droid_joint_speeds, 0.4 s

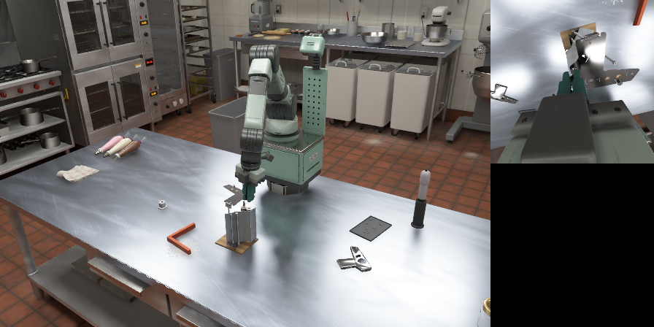R joints -17 40 5 96 -12 47 32, 480 126 209, -1 -11 -99, -4 -99 11, 8. Camera 1507 891 947, -72 -54 -43, -59 81 -4

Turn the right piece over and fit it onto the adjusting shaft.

[-0.10, 0.11, -0.08, -0.01, -0.10, -0.06, 0.10, 1.00]
